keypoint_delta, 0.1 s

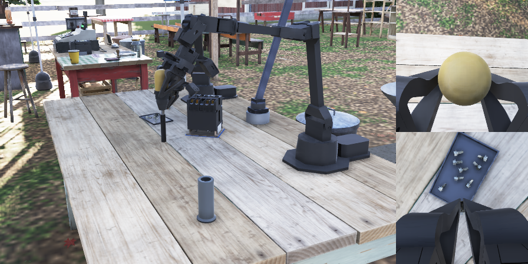R -142 461 1753, -30 95 7, 43 7 90, 4. L -103 242 1070, -50 84 -19, -37 -1 93, 35. Camera 525, -1 31 95, 100 2 0

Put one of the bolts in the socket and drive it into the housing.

R520497503487495498472491493 L488495536503501501488501517
